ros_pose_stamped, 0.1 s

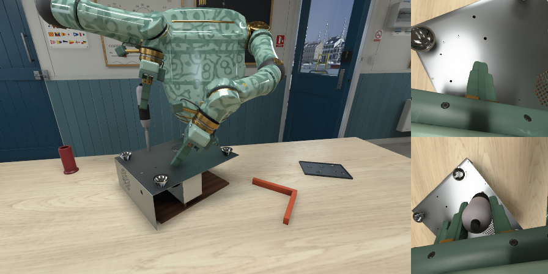R 383 -224 257, 8 -26 -96, -99 -12 -5, 31. L 512 -136 121, -4 -58 -81, -100 8 0, 0. Base. Camera 980 -120 364, -93 13 -35, 14 99 -1
right_pose: {position: {x: 0.3833, y: -0.2244, z: 0.2565}, orientation: {x: 0.739, y: -0.660, z: 0.116, w: 0.070}}
right_gripper: {position: 0.0308}
left_pose: {position: {x: 0.5120, y: -0.1362, z: 0.1210}, orientation: {x: 0.647, y: -0.698, z: 0.209, w: 0.225}}
left_gripper: {position: 0.0000}
base: {forward: 0.0000, left: 0.0000, turn_left: 0.000}

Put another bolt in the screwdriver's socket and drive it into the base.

right_pose: {position: {x: 0.3837, y: -0.2245, z: 0.2581}, orientation: {x: 0.740, y: -0.659, z: 0.113, w: 0.071}}
right_gripper: {position: 0.0208}
left_pose: {position: {x: 0.5108, y: -0.1351, z: 0.1057}, orientation: {x: 0.649, y: -0.700, z: 0.201, w: 0.220}}
